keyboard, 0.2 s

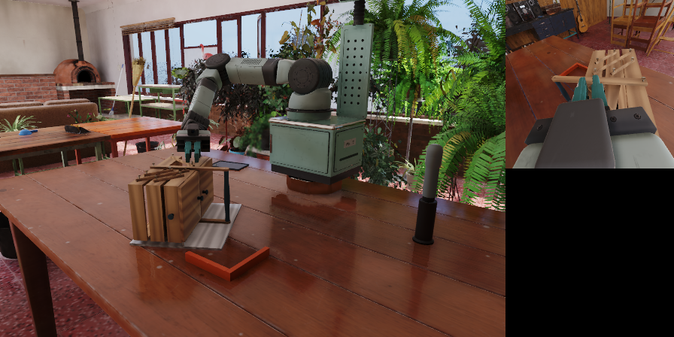R -164 226 943, 10 24 -97, -99 -3 -11, 12. Camera 1165, 0 27 96, 100 1 0

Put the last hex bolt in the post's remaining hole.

-
